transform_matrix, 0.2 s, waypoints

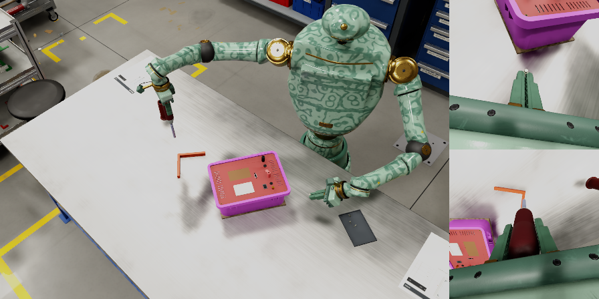R 376 -638 316, 0 3 -100, -73 -68 -2, 35. L 480 13 85, 0 -78 -63, -100 0 0, 2. Base. Camera 1463 47 1521, -60 -24 -76, -31 95 -6
right matrix: 0.683 -0.731 -0.003 0.376 -0.730 -0.682 0.026 -0.638 -0.021 -0.015 -1.000 0.316; gripper: 0.035
left matrix: 0.002 -1.000 -0.001 0.480 -0.630 0.000 -0.777 0.013 0.777 0.002 -0.630 0.085; gripper: 0.002
base: 0.000 0.000 0.000

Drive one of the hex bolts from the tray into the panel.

right matrix: 0.707 -0.708 -0.001 0.389 -0.705 -0.704 0.081 -0.549 -0.058 -0.056 -0.997 0.326; gripper: 0.022
left matrix: 0.002 -1.000 -0.001 0.480 -0.630 -0.001 -0.777 0.013 0.777 0.002 -0.630 0.085; gripper: 0.000
base: 0.000 0.000 0.001
